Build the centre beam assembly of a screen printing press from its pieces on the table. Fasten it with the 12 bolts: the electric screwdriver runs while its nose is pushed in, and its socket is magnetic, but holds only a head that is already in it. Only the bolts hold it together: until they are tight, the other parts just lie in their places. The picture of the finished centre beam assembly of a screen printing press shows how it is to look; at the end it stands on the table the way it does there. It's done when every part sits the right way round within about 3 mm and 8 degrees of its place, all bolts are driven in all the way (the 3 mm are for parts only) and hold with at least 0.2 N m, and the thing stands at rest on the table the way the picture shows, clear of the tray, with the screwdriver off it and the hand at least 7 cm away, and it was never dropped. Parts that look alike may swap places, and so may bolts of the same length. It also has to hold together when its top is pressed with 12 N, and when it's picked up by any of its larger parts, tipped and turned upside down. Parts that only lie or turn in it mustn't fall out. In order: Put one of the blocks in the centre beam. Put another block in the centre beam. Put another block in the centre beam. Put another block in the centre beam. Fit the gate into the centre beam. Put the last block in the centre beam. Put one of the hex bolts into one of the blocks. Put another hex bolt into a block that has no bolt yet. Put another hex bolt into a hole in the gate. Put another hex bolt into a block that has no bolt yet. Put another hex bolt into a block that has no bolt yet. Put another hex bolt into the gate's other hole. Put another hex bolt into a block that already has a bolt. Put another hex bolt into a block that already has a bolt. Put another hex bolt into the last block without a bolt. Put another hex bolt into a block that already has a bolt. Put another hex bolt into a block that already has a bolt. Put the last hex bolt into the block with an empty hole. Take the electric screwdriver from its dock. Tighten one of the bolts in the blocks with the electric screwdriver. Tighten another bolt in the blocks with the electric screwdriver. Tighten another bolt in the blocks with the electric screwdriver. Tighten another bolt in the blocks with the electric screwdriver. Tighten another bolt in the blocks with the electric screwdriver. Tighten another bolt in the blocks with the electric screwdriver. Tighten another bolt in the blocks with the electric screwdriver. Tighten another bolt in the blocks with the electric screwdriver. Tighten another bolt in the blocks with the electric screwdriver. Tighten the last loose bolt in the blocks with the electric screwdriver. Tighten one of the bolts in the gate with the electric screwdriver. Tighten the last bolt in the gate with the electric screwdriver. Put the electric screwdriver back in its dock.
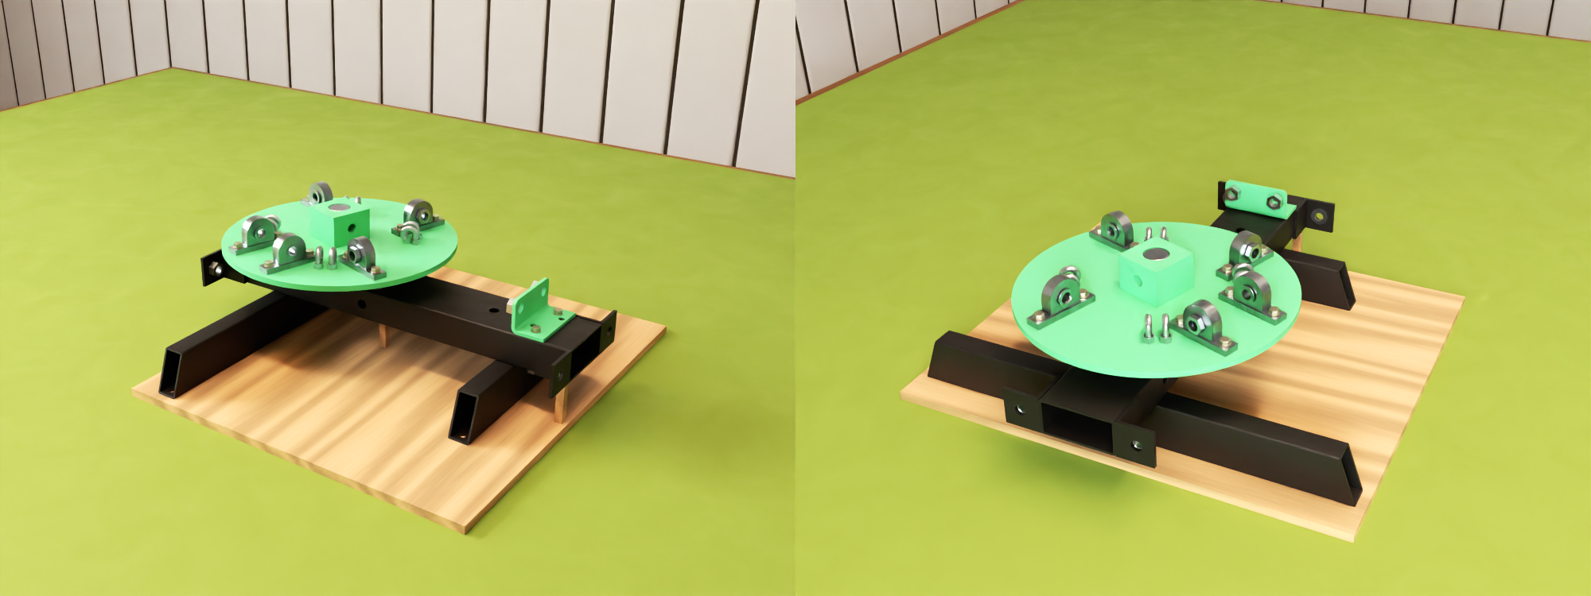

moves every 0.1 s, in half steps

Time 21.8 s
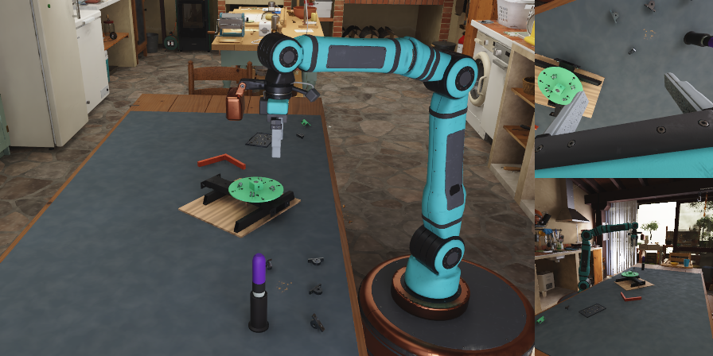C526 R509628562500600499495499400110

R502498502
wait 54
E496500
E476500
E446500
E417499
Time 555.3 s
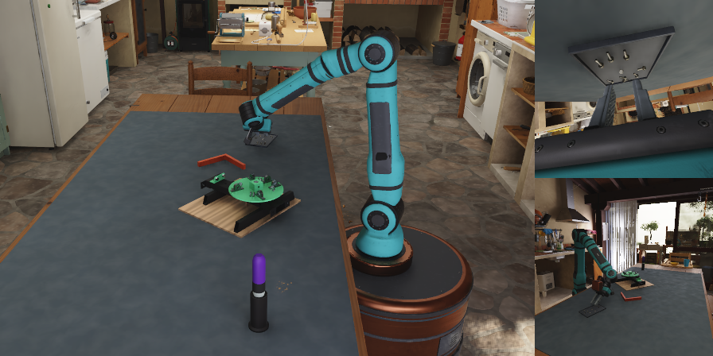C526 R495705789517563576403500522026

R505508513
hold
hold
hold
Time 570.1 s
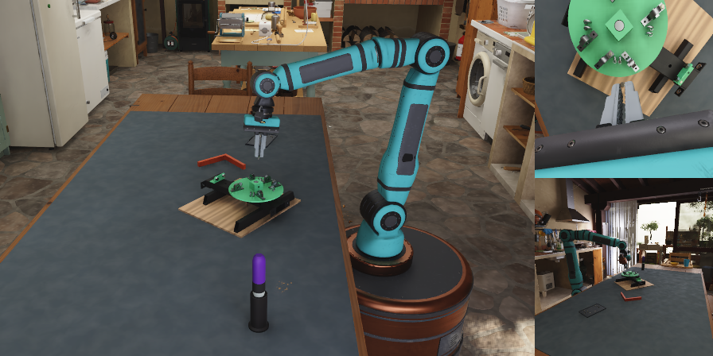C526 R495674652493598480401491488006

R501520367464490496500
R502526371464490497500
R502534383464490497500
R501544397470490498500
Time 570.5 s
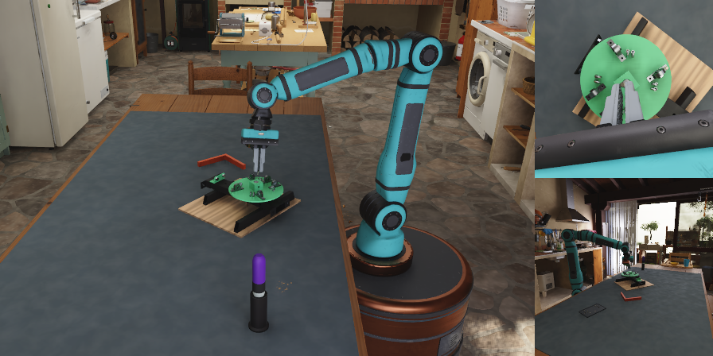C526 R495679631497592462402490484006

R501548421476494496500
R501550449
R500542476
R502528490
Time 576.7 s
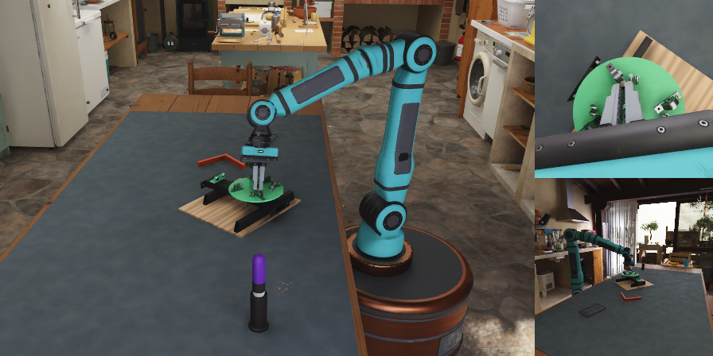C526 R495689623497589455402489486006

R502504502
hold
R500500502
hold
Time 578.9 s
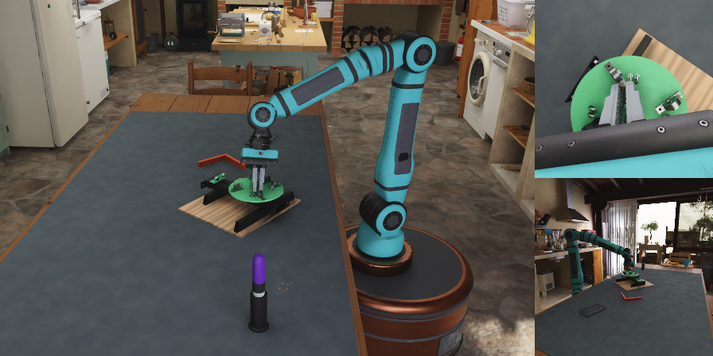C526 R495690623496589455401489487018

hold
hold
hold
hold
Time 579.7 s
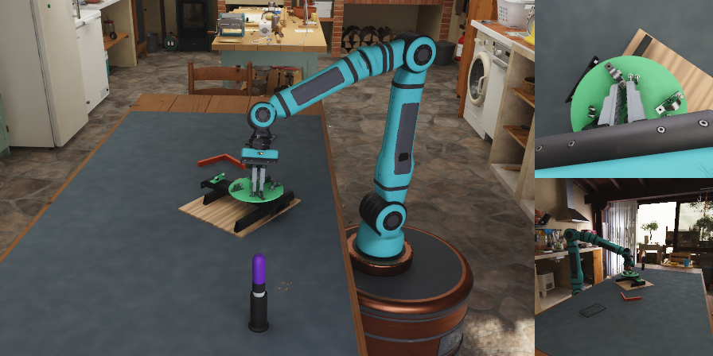C526 R495690623496589455401489487010

hold
hold
hold
hold
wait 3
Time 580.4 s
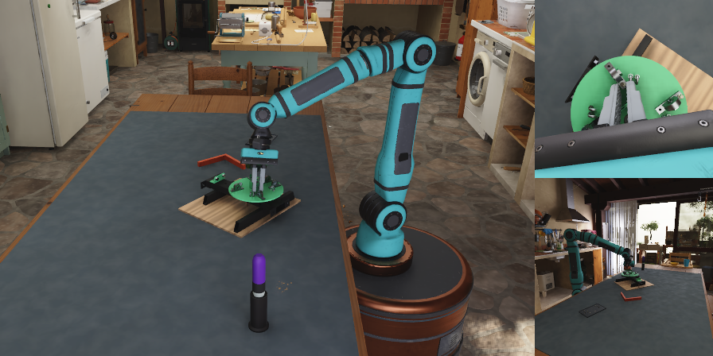C526 R495690623496589455401489487010

hold
hold
hold
hold
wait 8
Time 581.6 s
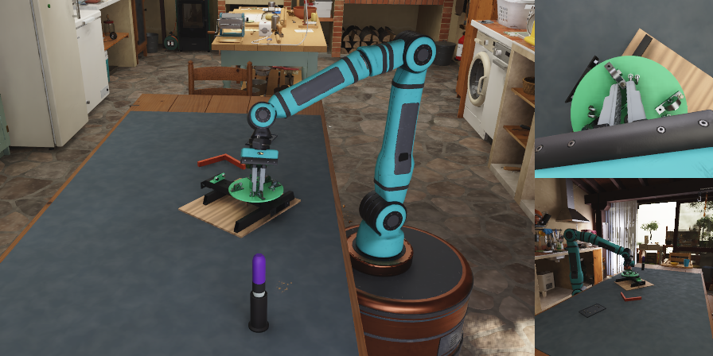C526 R495690623496589455401489487010

hold
hold
hold
hold
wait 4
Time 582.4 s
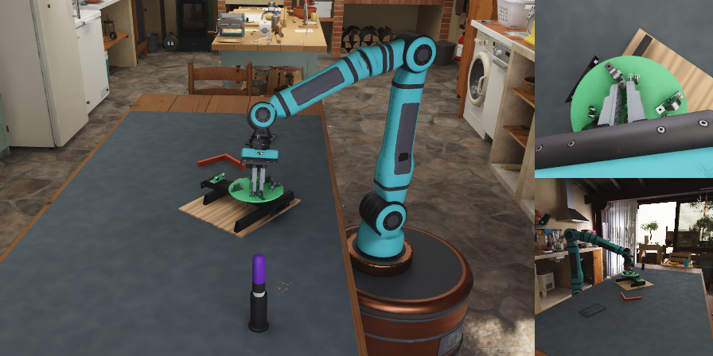C526 R495690623496589455401489487010

hold
hold
hold
hold
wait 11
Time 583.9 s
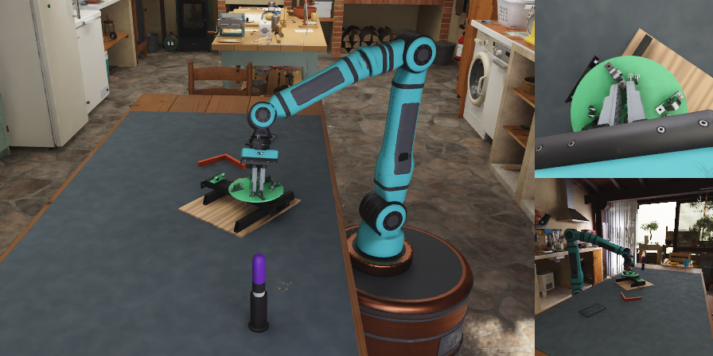C526 R495690623496589455401489487010

hold
hold
hold
hold
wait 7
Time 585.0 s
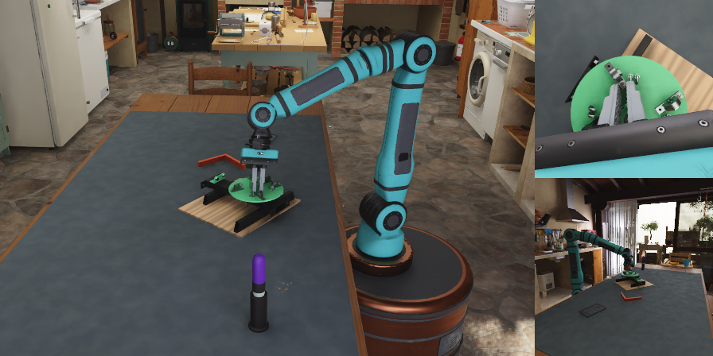C526 R495690623496589455401489487010

hold
hold
hold
hold
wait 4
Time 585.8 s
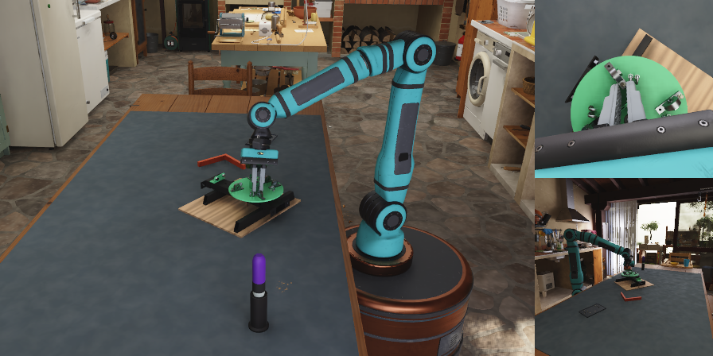C526 R495690623496589455401489487010

hold
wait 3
R502492500
R502474500
R503458510
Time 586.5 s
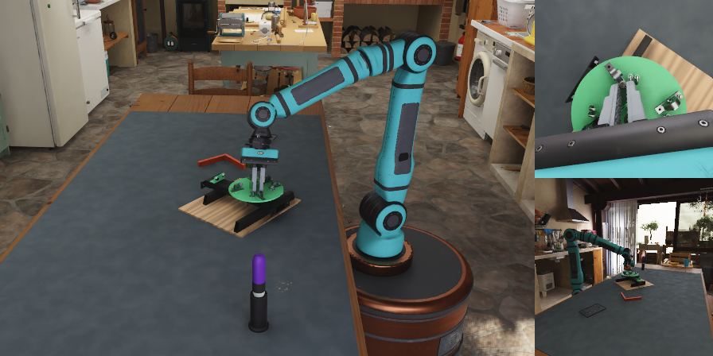C526 R495689623496589455401489487010

R502450533498500500500
R500454563496500497504
R500466593492500497500
R499480617490500497505
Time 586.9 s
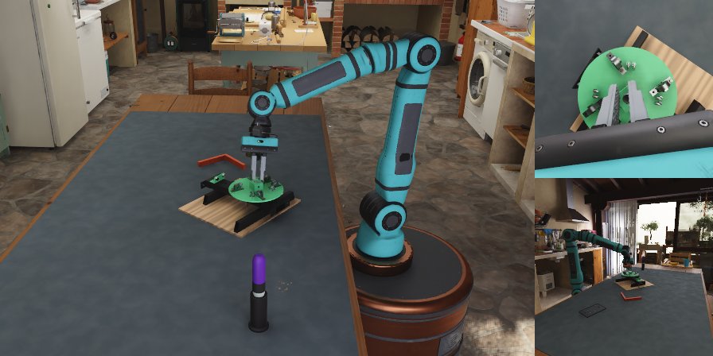C526 R494682631497588453401490487014

R501490629490500497500
R501494633492498497505
R501498633493498495500
R501502633493498495500
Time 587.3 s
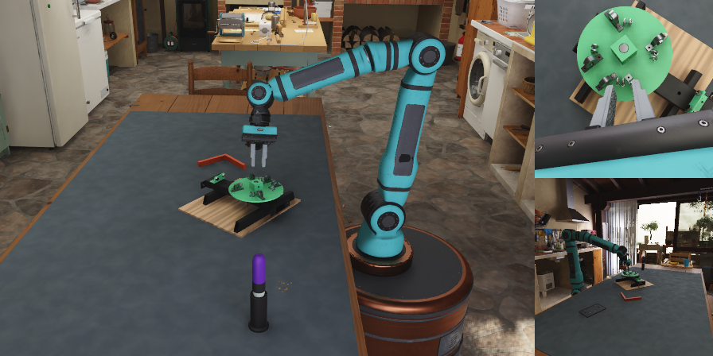C526 R494681652499586448401491487024

R500506635493500495500
R500508635494500497500
R500508637494500497500
R499506637494498497505
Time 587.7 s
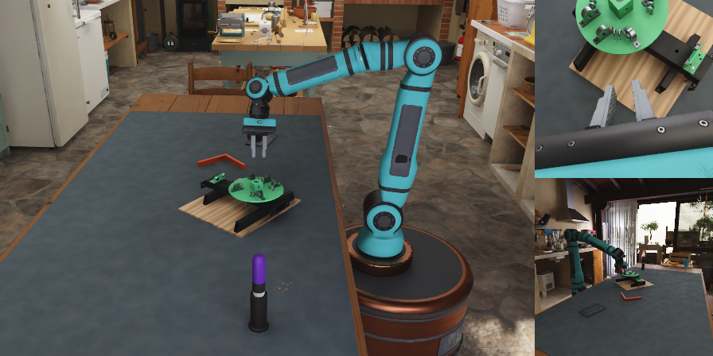C526 R494682674501583445401492487024

R497506637493498495500
R497508637493498495497
R498510639
R500510637494498497500
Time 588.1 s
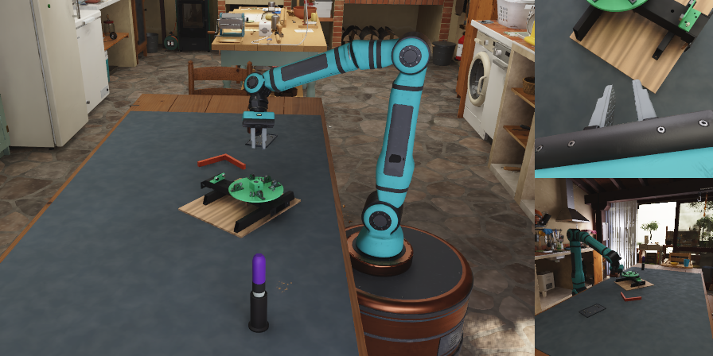C526 R493683696503581441401494487026

R500512635494498497500
R498514633492498497500
R498514633494500497500
R500516633495500495500
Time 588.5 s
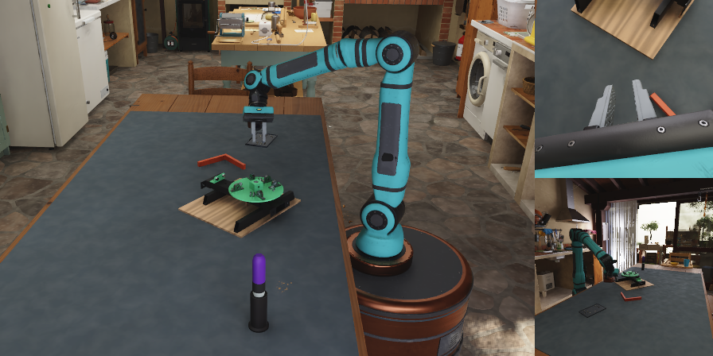C526 R493685718504578438401494486026

R502516635495498495500
R502518637493498495500
R499520639492498497500
R497520639492498497500
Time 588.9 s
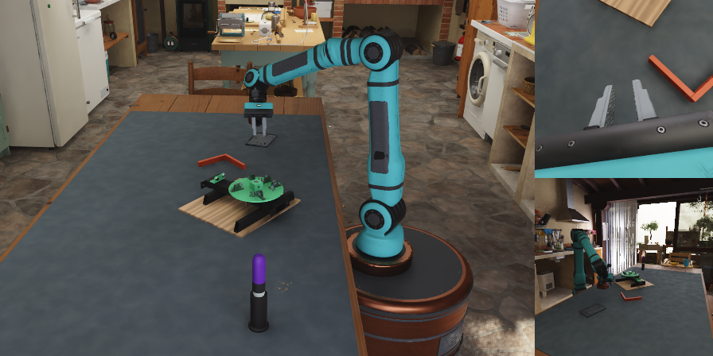C526 R493688740506575434401496486026

R495520639494498497500
R495520637494498497500
R497524635494498497500
R499526633492498497500
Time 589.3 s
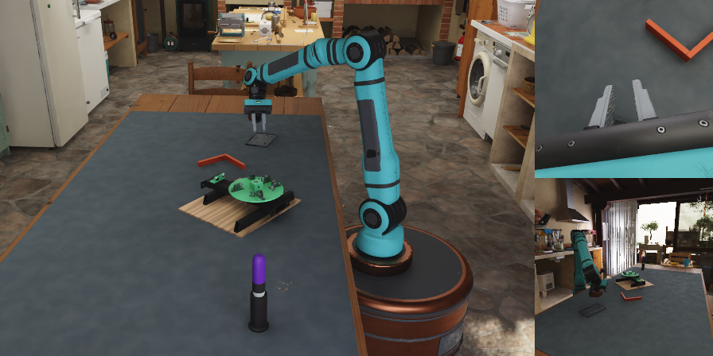C526 R492692763508573432401497485026

R499528631493498495500
R501530632493498495500
R501532628493498495500
R504536622492498497500
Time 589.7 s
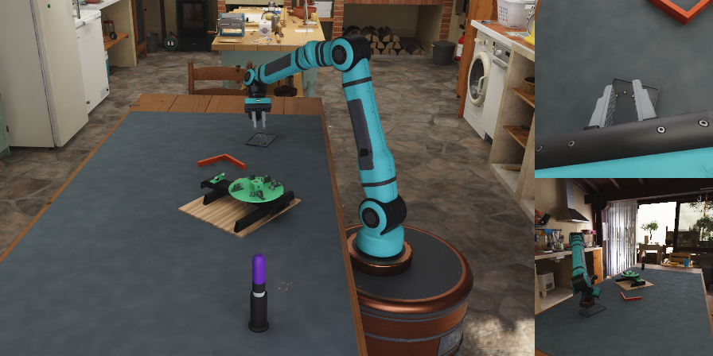C526 R491696782510569429401498485026

R505538608492498497500
R504538588492498497500
R503540559
R503536533
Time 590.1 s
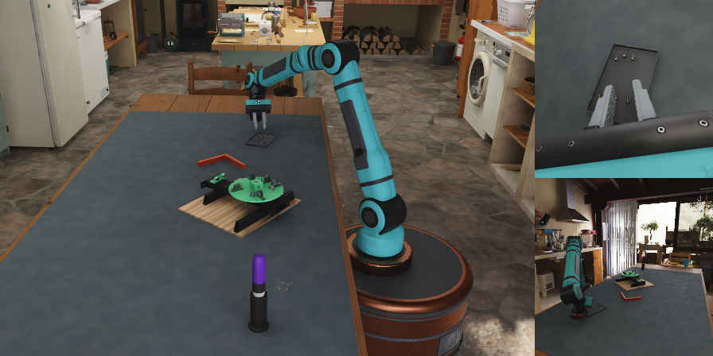C526 R492703800512566425401499484026

R504526515
hold
R502502500
hold
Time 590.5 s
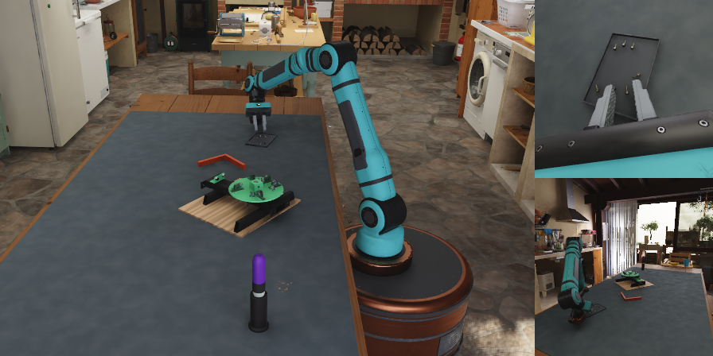C526 R492707802512566425401500483026

hold
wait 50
R500498498500500500487
R501502496
R501508494
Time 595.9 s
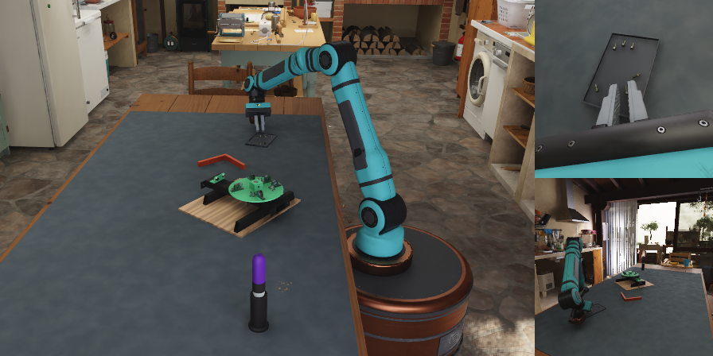C526 R492707802512565425401500483013

R501512492500502502500
R501514492
R501512492
R501510494502500500500
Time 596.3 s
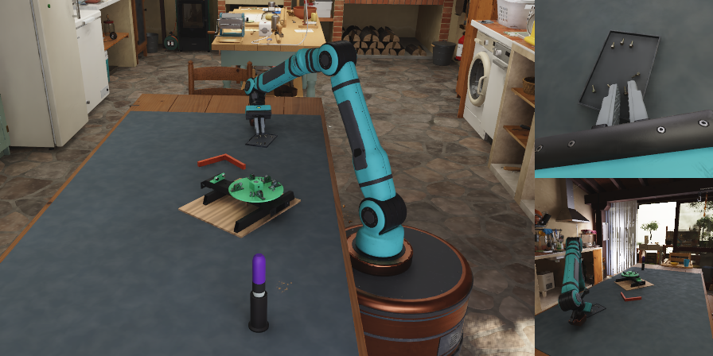C526 R492709801511565425401499484013

R501506494
hold
R502500498
R502500498
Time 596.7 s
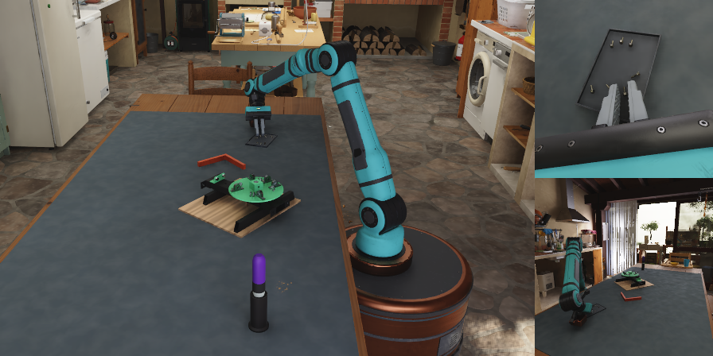C526 R492710801512566426401499484013

hold
R500498498500500500487
hold
hold
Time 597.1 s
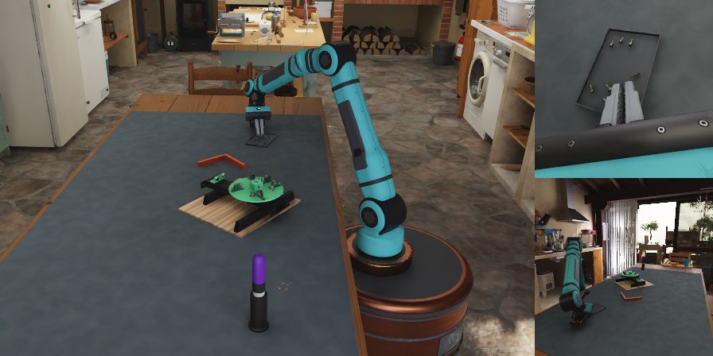C526 R492711801512566426401499484006

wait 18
R503492494
R504480485502498500500
R505470466506492501500
R509464443514478504500
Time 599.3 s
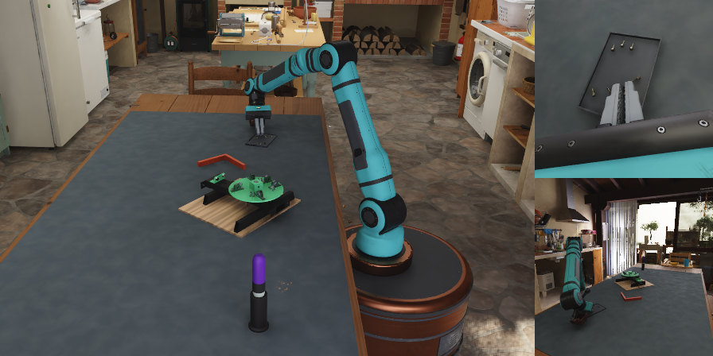C526 R492709799512566426401499483006

R512464417523466506500
R515464395529456510500
R516464382532454512500
R518466375531452514500
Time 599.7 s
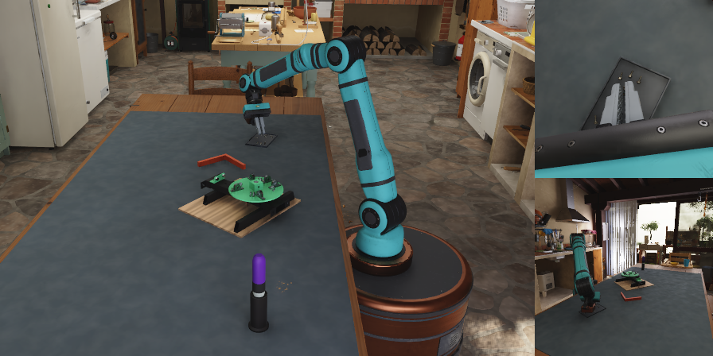C526 R494703784524577440407499462006

R519470374529454514500
R519472374526454515500
R519474375525456517500
R518476372523456520500
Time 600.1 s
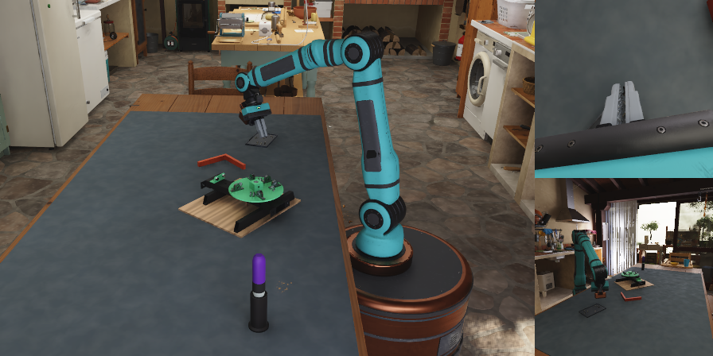C526 R497699763530587461421500439006

R517478372521456521500
R518480373520456523500
R519480373519456524500
R520480372517458525500
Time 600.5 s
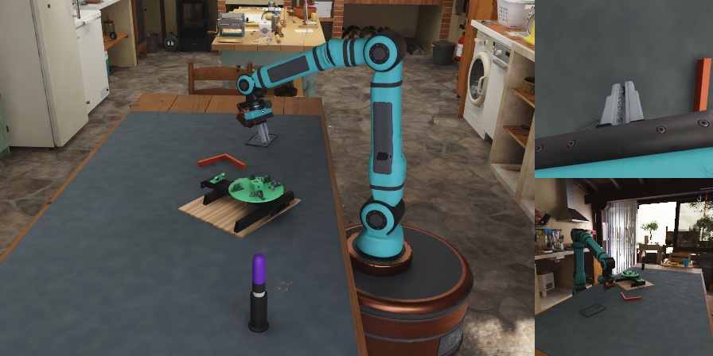C526 R499696743527594479439500421006

R519480371515458526500
R518478371514458527500
R519478369511458526500
R519480368509458527500
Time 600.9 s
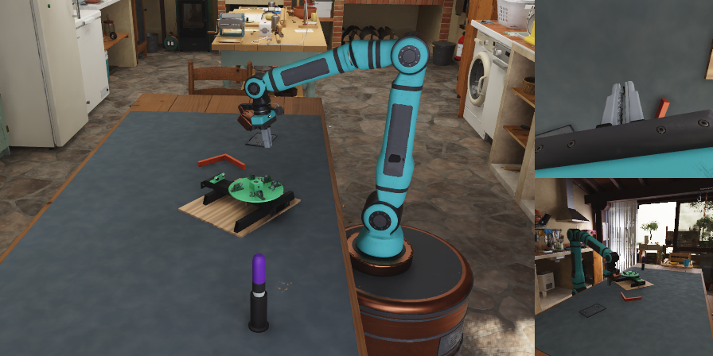C526 R502693722516598493460500409006

R519482367509458529500
R520484364505456530500
R519482364503456530500
R519480364501454531500
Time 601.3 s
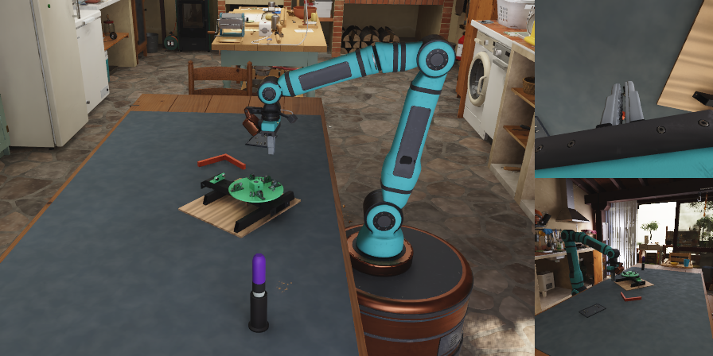C526 R505690700501600501483501401006

R517480363500454533500
R517482361497454532500
R519484361495454532500
R520484360493452534500
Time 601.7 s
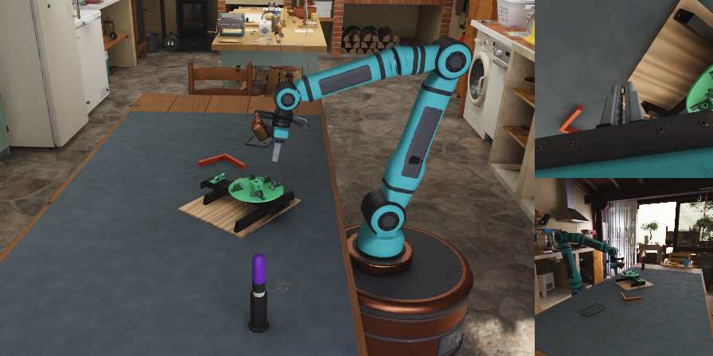C526 R508688677483599499509501400006

R519484359491450533500
R519486359486448534500
R517488364484446533500
R517490378482448532500
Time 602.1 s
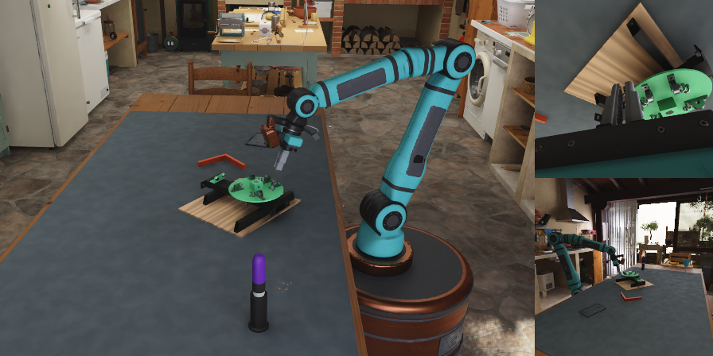C526 R510686655467593488537501407006

R515494396483454528500
R511504423487468518500
R505510450491482511500
R503512473
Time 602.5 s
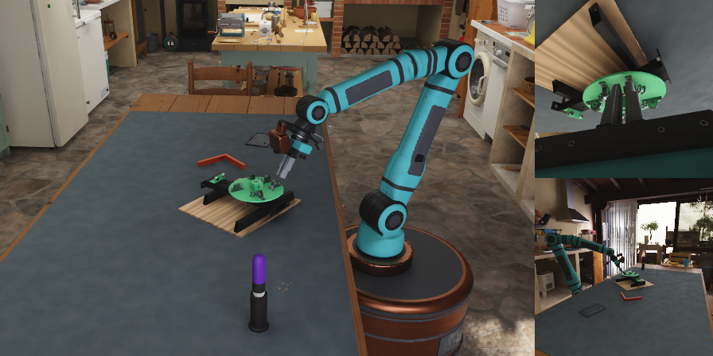C526 R512686641460588474556501417006

R501510488
R502506497
hold
R503502499
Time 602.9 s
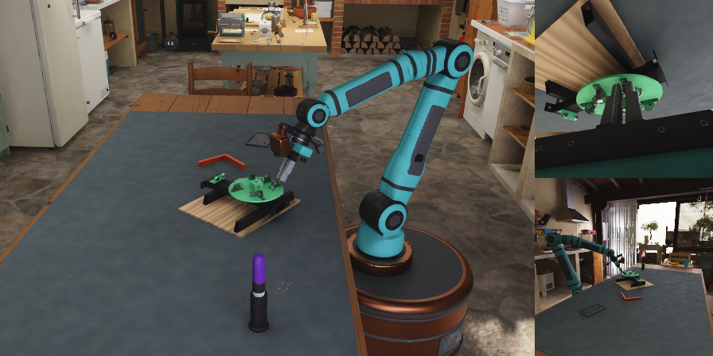C526 R512687639459587472556500417006

R503500499
hold
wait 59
R503502499
R503504499
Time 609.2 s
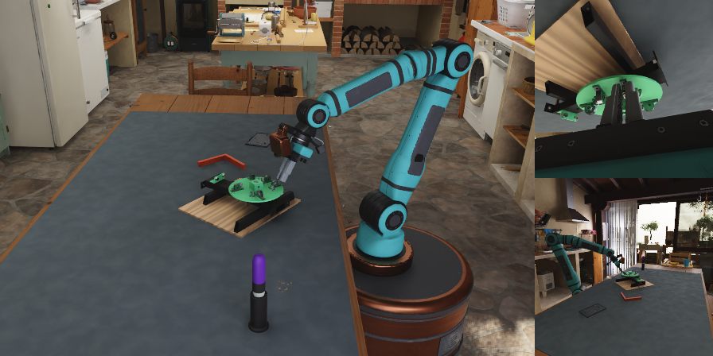C526 R513688639459587472556500417006

R503506499
R502506501498500499500
R502506501
hold
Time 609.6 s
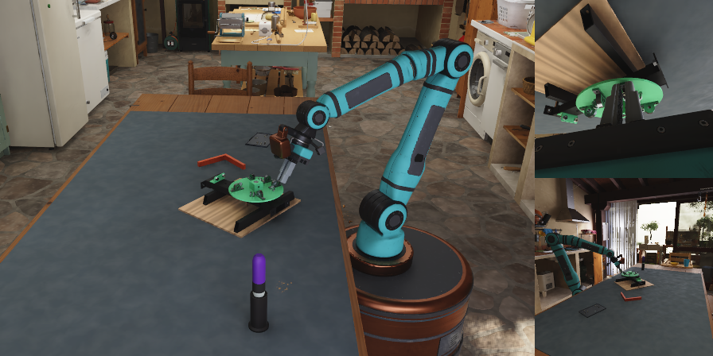C526 R513689639459587472556499417006

R501502498
hold
R501502498
hold
R501504498
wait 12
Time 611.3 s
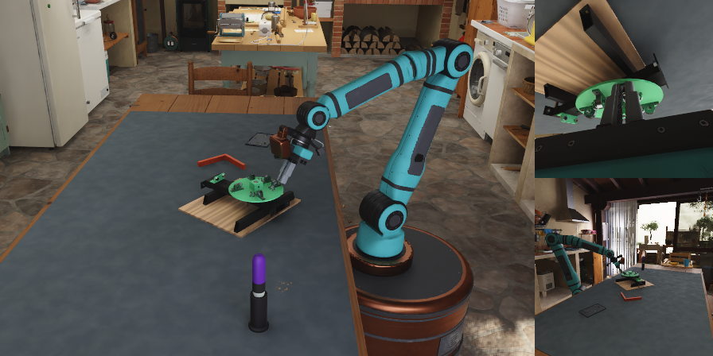C526 R513689639459587471556499417006

hold
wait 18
R501502498
R501500498499500502500
R501498498
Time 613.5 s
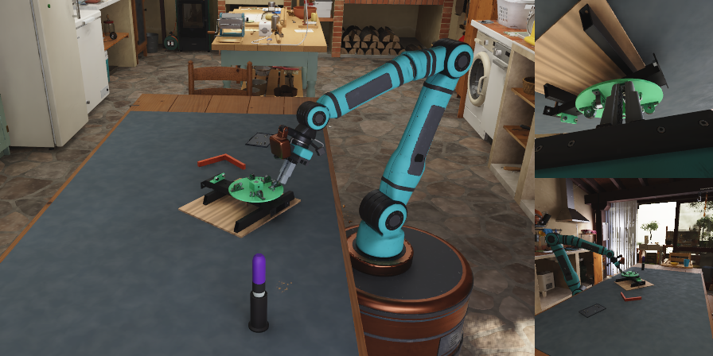C526 R513689639459586471556499417006

R498498499
hold
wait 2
R503500499
hold
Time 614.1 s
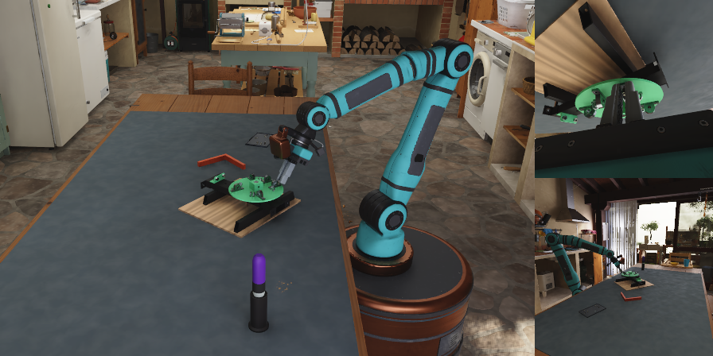C526 R512689639459586471556499417006

R503502499
hold
hold
R502500501
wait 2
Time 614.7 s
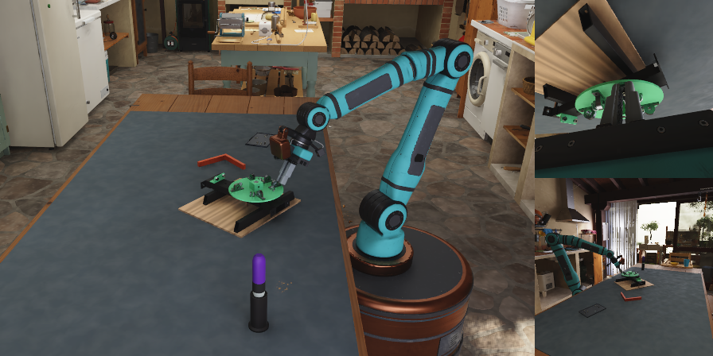C526 R512690639459586471556499417006

hold
hold
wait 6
R503498499500500500514
R503498499500500500504
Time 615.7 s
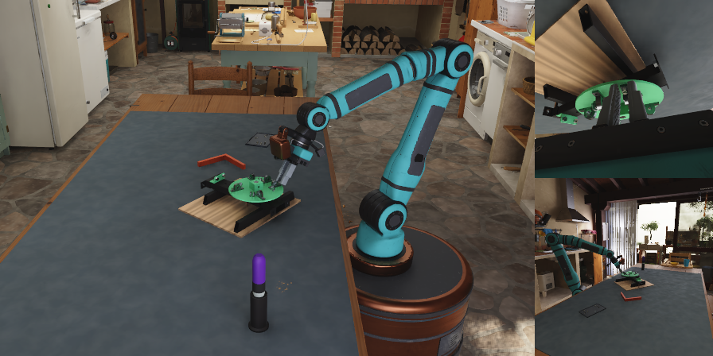C526 R513690639459586471556499417020

hold
hold
hold
R500498500
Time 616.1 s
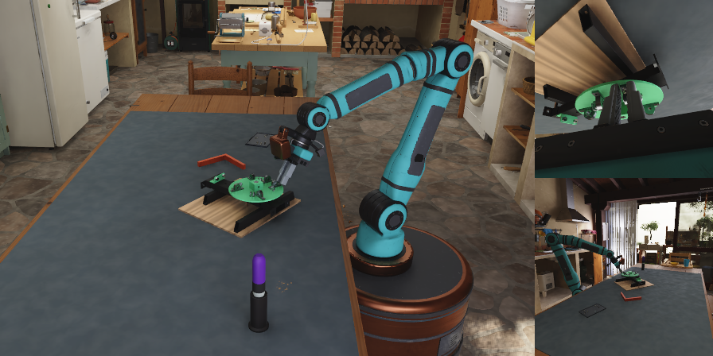C526 R513690639459586471556499417010

hold
hold
hold
hold
